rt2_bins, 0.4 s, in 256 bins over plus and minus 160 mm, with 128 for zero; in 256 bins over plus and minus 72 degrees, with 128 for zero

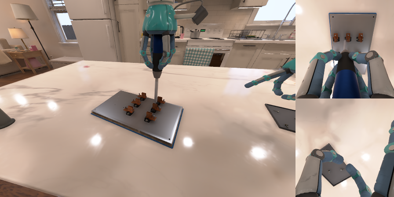R 465 -395 90, -6 13 -99, 96 -27 -9, 11, tips 0 -12 111, 96 0 109, 0 12 111, -95 0 110. L 467 2 183, 0 -1 -100, -91 -41 1, 23, tips 0 20 121, 17 0 122, 0 -17 121, -20 0 122. Base. Camera 166 7 262, 83 7 -56, 8 -100 0

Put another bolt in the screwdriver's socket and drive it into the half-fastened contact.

0 139 102 120 114 126 72 232 128 128 128 128 128 128 128 128 128 128 128 128 128 128 128 128 128 128 237 128 128 128 129 128 128 128 128 128 128 128 128 128 128 128
